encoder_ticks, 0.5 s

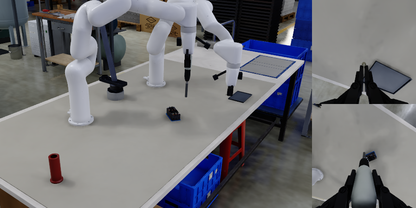R joints 21 12 28 93 -6 74 23, 443 55 295, 3 2 -100, 44 -90 0, 36. L joints -25 21 22 120 -12 40 -146, 562 361 64, 0 0 -100, -49 87 0, 3. Camera 1234 -1352 788, -52 75 -41, 82 58 2
2281,2185,2367,3107,1974,2893,2314,36,1764,2291,2299,3417,1909,2508,392,3

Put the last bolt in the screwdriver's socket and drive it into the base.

2281,2185,2367,3105,1974,2894,2314,0,1748,2301,2348,3364,2027,2642,380,0
